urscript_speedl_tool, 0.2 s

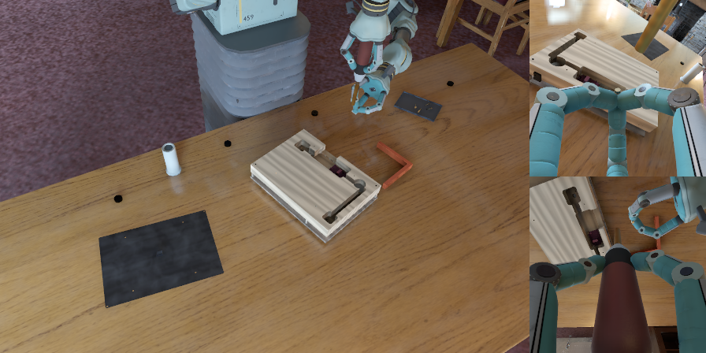R 259 650 911, 1 100 -1, 100 -1 -6, 26, tips 0 -22 145, 22 11 146, -14 9 143. L 279 829 939, -59 23 -77, -59 -78 21, 0, tips 0 7 132, 7 -4 133, -6 -4 132. Base. Camera 1002, 1 77 64, 100 -1 0

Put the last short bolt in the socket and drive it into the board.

speedl(in_tool([0.000, 0.001, 0.010, 0.00, 0.00, 0.00]), a=5) # right
rq_move(235) # right
set_thumb([0.000, 0.000, 0.000]) # right
set_index([0.000, 0.000, 0.000]) # right
set_middle([0.000, 0.000, 0.000]) # right
speedl(in_tool([0.010, 0.026, 0.050, -0.11, 0.11, 0.66]), a=5) # left
rq_move(255) # left
set_thumb([0.000, 0.000, 0.000]) # left
set_index([0.000, 0.000, 0.000]) # left
set_middle([0.000, 0.000, 0.000]) # left
set_base([0.000, 0.000, 0.00])
